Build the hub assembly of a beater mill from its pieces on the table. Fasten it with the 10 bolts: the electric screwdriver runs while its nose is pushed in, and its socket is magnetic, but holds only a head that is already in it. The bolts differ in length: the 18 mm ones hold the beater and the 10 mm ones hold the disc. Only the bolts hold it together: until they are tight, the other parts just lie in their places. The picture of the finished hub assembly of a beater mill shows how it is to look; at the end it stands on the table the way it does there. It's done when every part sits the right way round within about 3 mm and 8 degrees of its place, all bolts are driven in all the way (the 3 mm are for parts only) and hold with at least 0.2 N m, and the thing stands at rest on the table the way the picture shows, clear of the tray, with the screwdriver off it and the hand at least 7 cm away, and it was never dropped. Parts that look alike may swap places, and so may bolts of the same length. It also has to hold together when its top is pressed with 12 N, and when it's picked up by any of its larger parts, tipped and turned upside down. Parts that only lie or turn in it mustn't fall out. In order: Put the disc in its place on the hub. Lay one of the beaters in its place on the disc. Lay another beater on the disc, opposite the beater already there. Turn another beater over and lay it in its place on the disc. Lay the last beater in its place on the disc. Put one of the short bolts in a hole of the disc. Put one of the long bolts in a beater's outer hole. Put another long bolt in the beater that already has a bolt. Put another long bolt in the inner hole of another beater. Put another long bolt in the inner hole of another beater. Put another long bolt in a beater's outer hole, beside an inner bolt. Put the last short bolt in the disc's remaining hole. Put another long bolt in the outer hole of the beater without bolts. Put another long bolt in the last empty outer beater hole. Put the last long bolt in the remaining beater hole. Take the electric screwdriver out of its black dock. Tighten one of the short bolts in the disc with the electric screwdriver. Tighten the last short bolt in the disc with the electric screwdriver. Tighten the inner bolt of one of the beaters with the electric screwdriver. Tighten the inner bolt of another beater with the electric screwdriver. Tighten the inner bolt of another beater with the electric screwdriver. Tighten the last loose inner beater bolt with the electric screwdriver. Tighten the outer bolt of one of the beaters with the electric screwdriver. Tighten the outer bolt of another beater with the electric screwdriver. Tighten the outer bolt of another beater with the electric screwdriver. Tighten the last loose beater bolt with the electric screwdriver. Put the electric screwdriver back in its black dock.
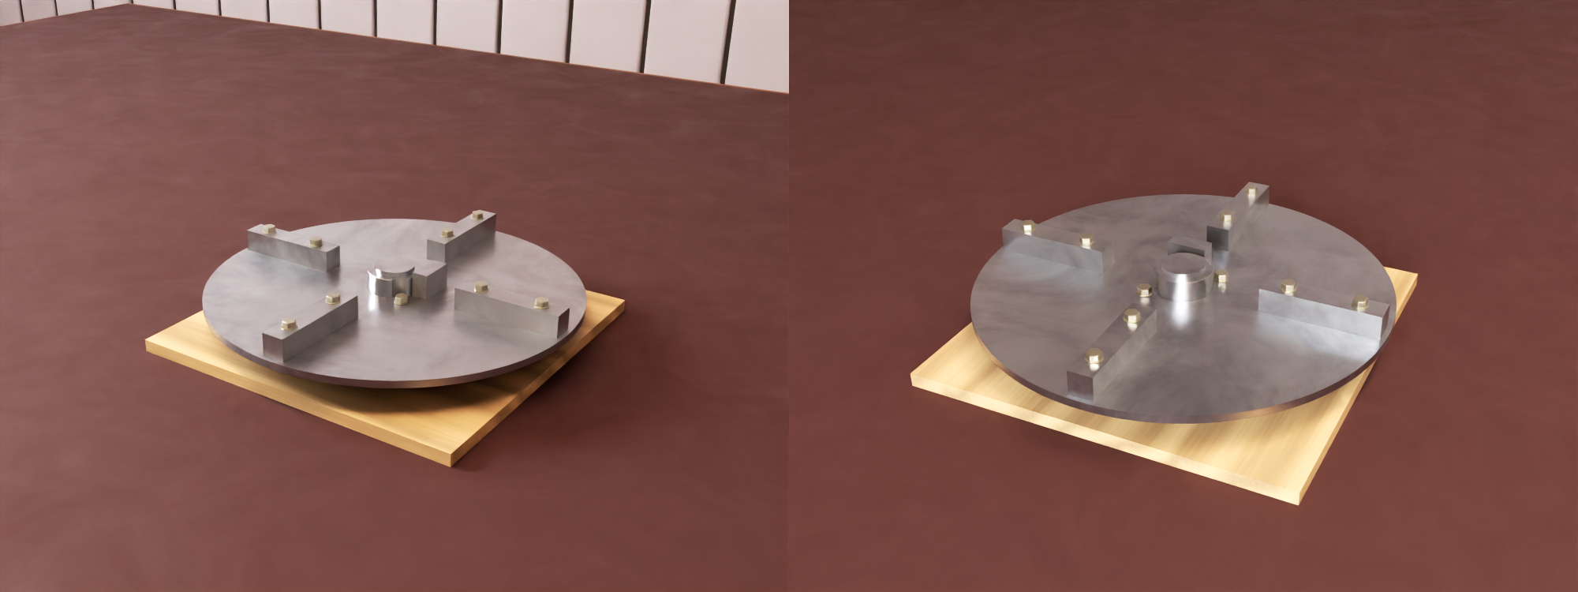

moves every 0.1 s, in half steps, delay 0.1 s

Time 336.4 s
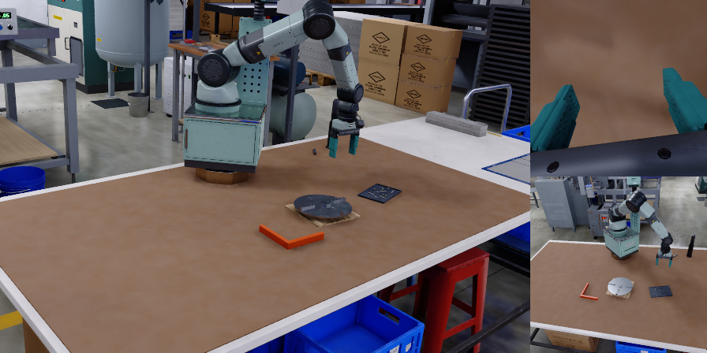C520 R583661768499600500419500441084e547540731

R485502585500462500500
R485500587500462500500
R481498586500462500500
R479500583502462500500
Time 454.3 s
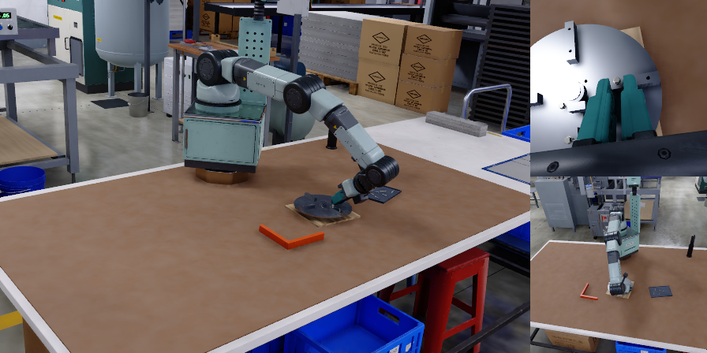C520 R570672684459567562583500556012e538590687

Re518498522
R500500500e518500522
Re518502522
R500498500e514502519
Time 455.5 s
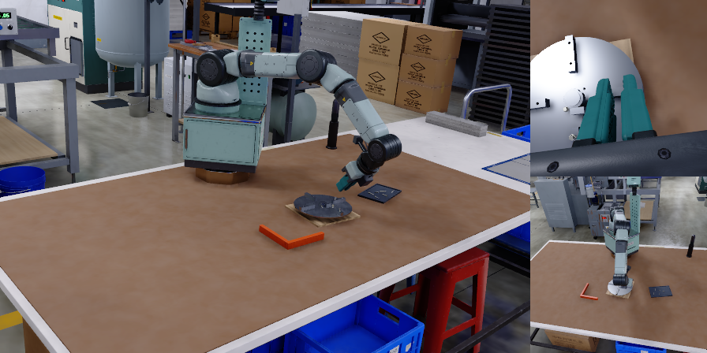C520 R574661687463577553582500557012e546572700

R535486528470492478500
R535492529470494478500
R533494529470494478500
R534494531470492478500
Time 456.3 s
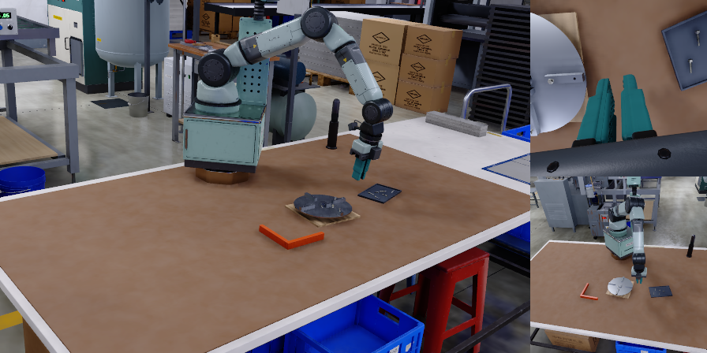C520 R589658700491599510575500566012e547543726

R532498535473492474500
R530500535473492474500
R530508535473492474500
R529518537473494474500
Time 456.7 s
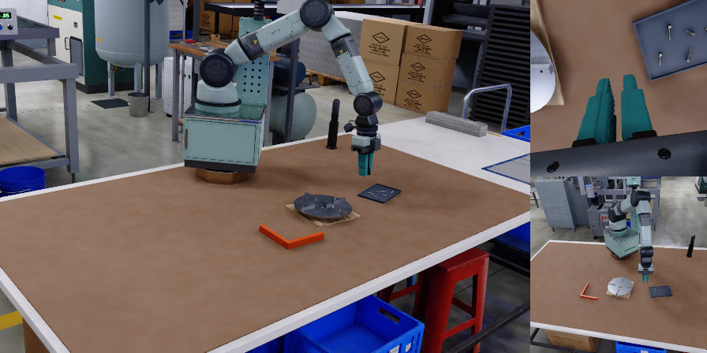C520 R595658707510599490571500571012e546537739

R529530539473494472500
R529538537475492472500
R529542539475492472500
R525542536478494475500
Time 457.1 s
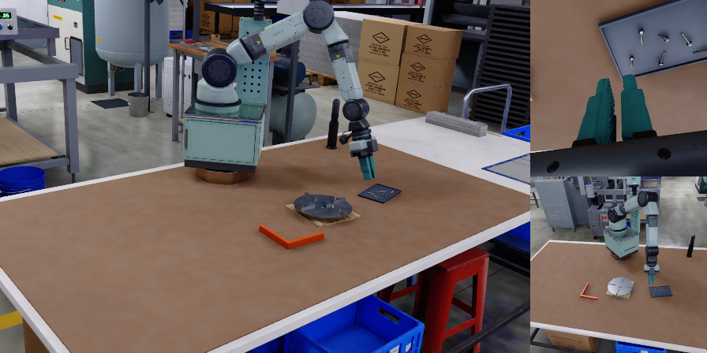C520 R602665715530591473567500574012e549540752

R518540530482494480500e518546544
R514534521487496485500
R508524512492498490500
R503514505
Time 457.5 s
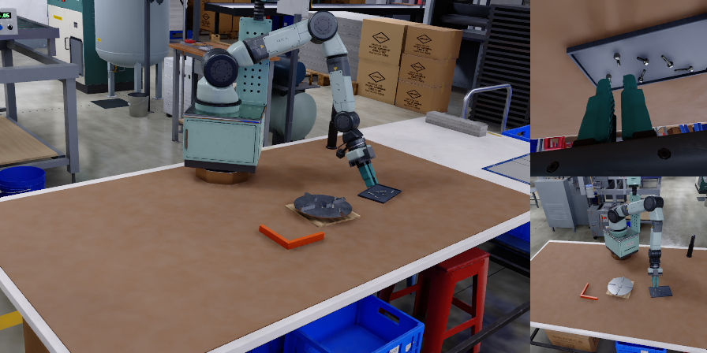C520 R605673721543583464564500577012e552549763

R502506502
hold
hold
hold
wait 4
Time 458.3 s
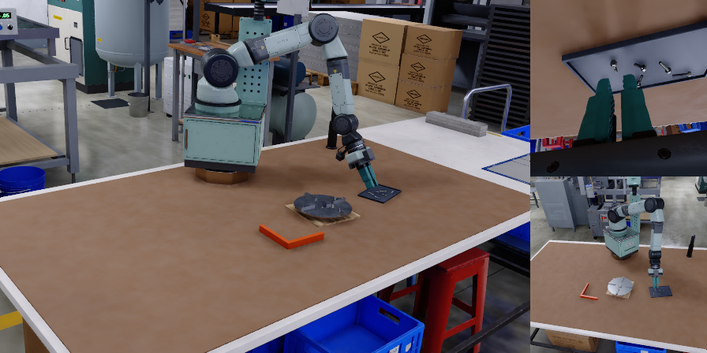C520 R606674722544582463564500577012e553551764

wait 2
R500502500
R500506500500502500500e502502490
R498510500
R498510500500502500500
R500510500500502500500
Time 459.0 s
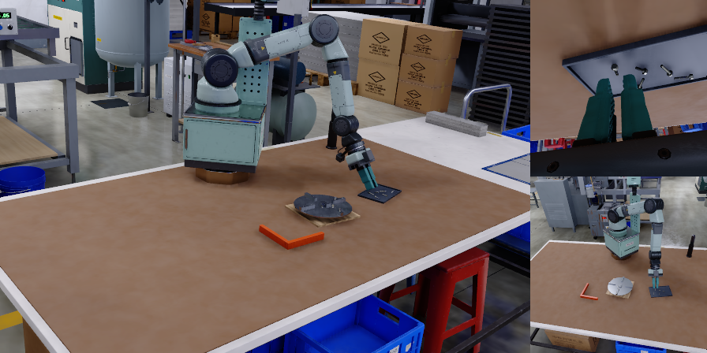C520 R605675722544582463565500576012e554552762

R502510500
R500510500
R500508500
R500506500
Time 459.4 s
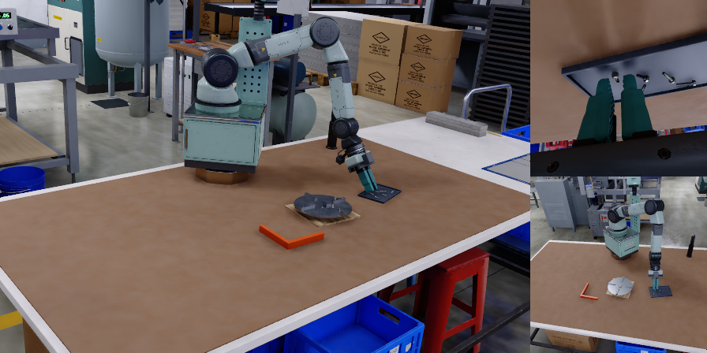C520 R606677721543582462566500576012e554554762

R500506500
hold
hold
R500500500
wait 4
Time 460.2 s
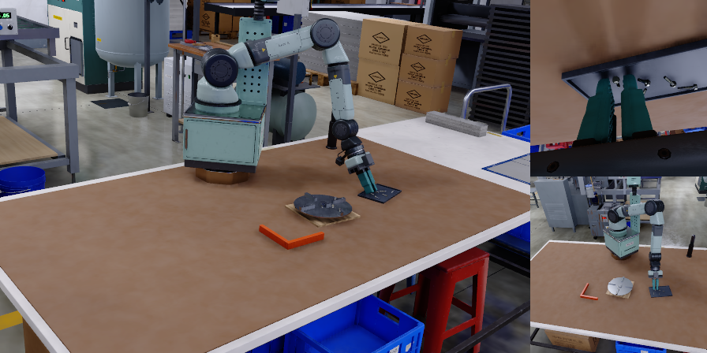C520 R606678721543582462565500576012e555555762

hold
hold
hold
hold
R500500500500500500488
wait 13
R500498500
R500494500
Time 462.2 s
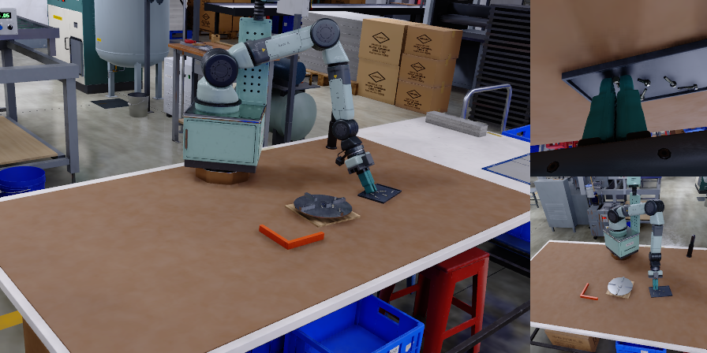C520 R606678721543582462565500576006e555555762

R498486498502502500500
R494474491505502505500
R486460481508502510500
R475448471513504515500
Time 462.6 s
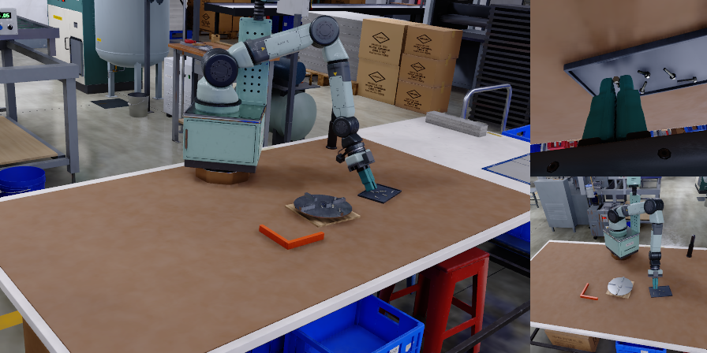C520 R605675721542583463566500575006e554552761

R467440461518504520500
R461440451522506525500
R457446449525506528500
R455454448527506528500
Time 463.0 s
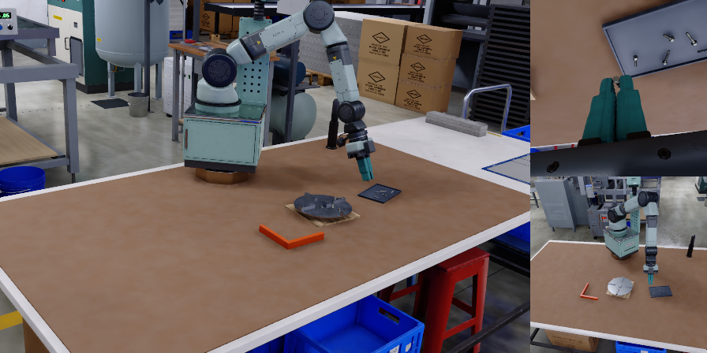C520 R598663713529592473569500573006e548538752

R453466450527506526500
R453480452525506526500
R453490452525508526500
R453498452527508526500
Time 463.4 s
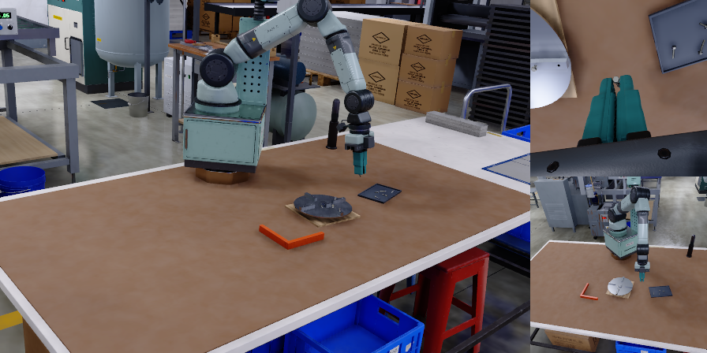C520 R589655702509599491572500570006e544533739

R450500453528506524500
R450500453528506524500
R453500458528506524500
R451500458528506524500
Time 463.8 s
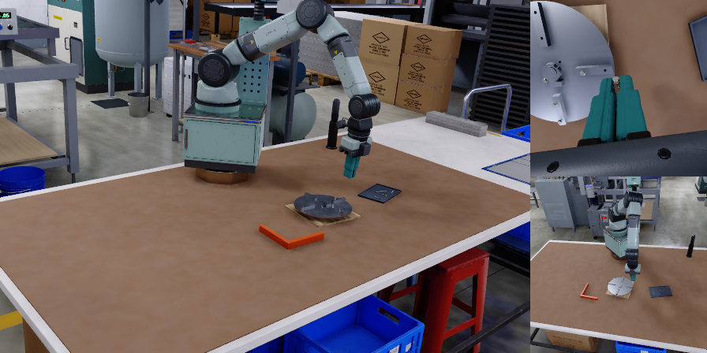C520 R578655692491599511575500566006e543537725

R449502459528506524500
R449502461528506522500
R449504461528506522500
R447512461530508522500
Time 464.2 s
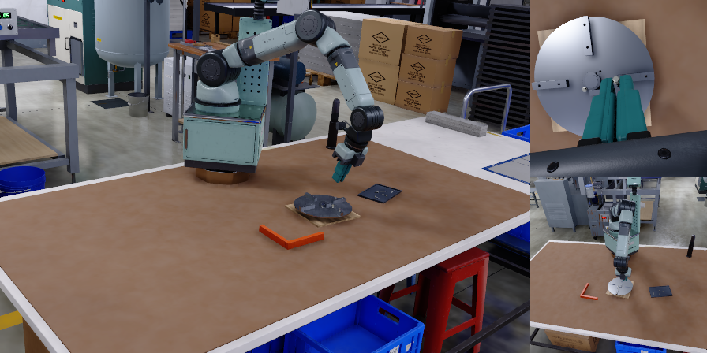C520 R567655683475592531578500562006e543546711

R448522465530506522500
R448534465529506520500
R453544468527506520500
R462548476522506515500
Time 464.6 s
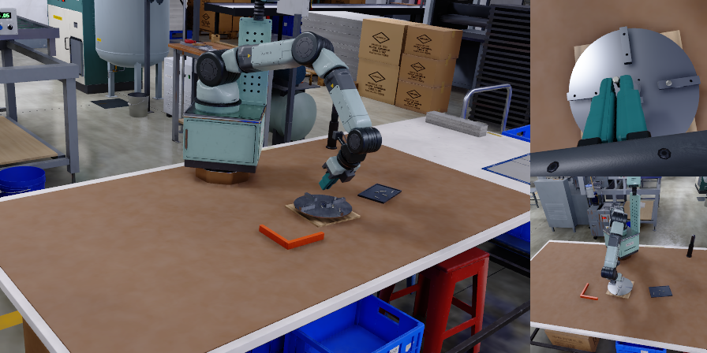C520 R556659675463578551581500558006e541562697

R475544485516504509500
R486532491509502506500
R493518494
R498508498
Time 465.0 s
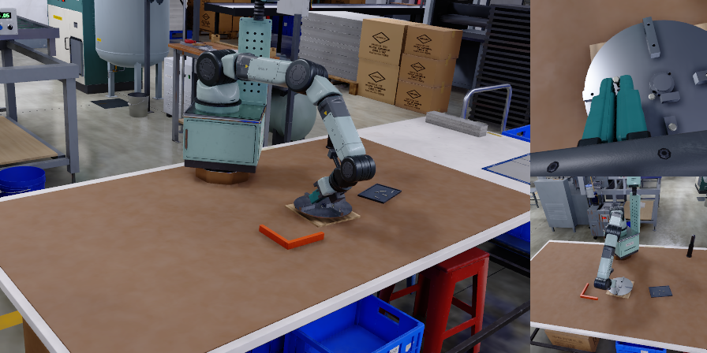C520 R550668671459567562583500555006e538579688

hold
hold
hold
hold
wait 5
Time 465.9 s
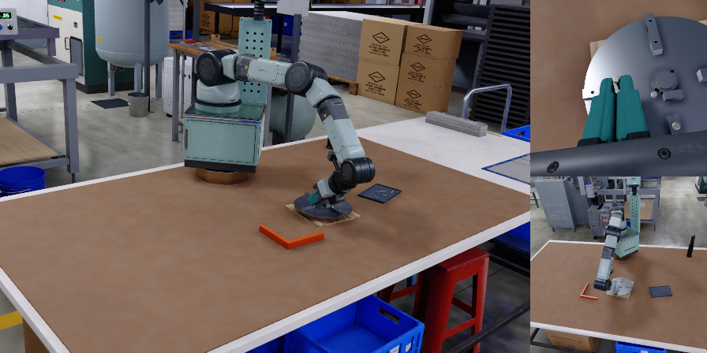C520 R550669671459567562583500555006e538580688

hold
R500502500
R500504500
R500504502
R500504500
hold
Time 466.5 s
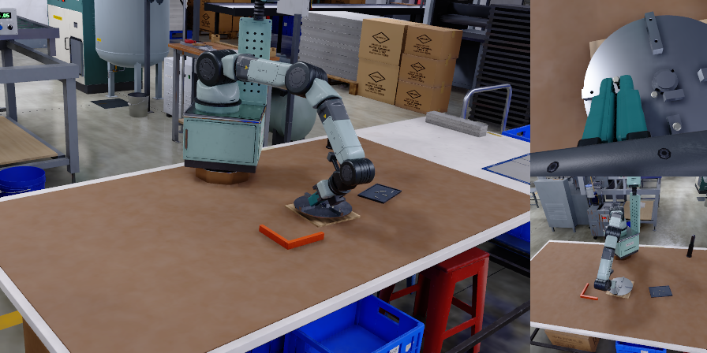C520 R550670671459567562583500555006e538580688

R500502500
R500502500
R500502500
R500502500
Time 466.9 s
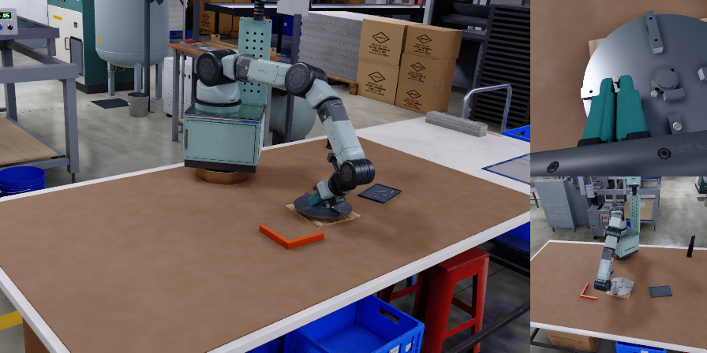C520 R550670671459567562583500555006e538581688

R500502500
R500502500
hold
R500502500
hold
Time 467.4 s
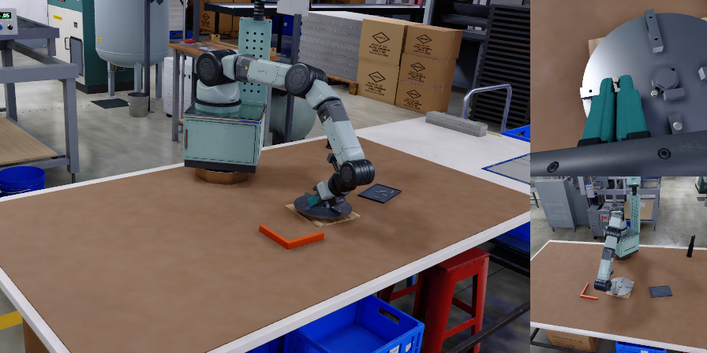C520 R550671671459567562583500555006e538581688

R500502500
R500502500
hold
R500504500
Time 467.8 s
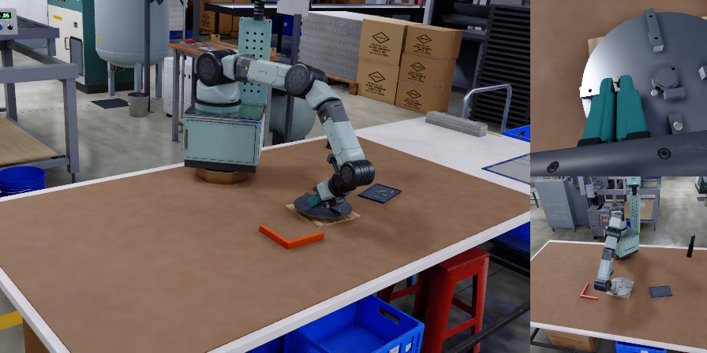C520 R550671671459567562583500555006e538582688

R500508500
hold
R498504500
hold
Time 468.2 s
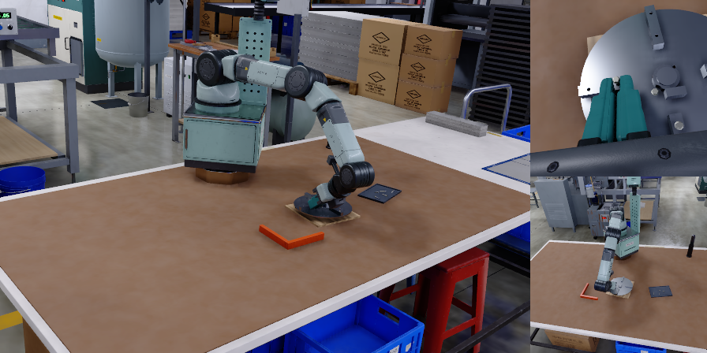C520 R550672671459567562583500555006e538583688

R500500500
hold
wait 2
R500500500500500500514
R500500500500500500506
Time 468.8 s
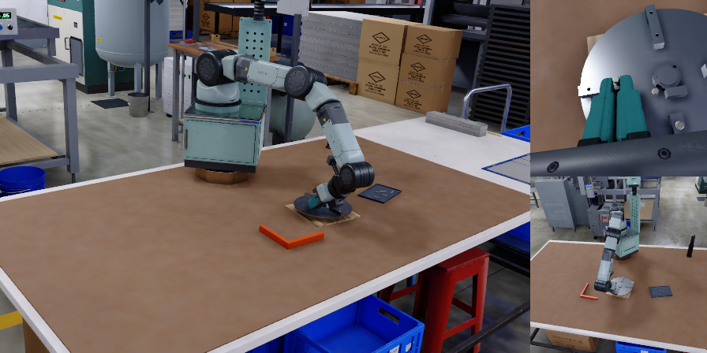C520 R550672671459567562583500555006e538583688

hold
hold
hold
hold
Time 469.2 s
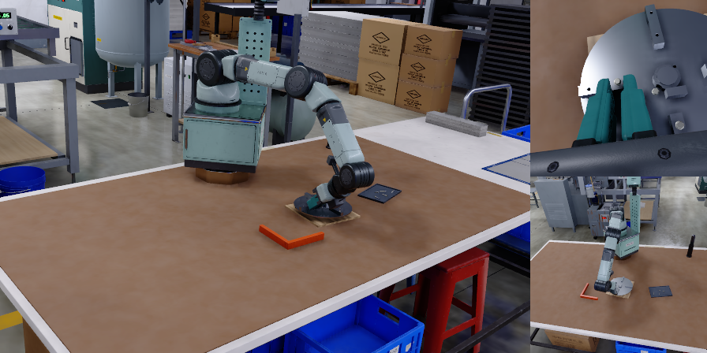C520 R550672671459567562583500555012e538583688

hold
hold
hold
hold
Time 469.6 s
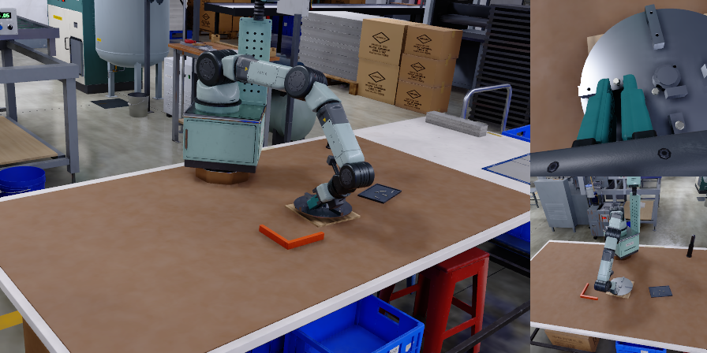C520 R550672671459567562583500555012e538583688

hold
hold
hold
hold
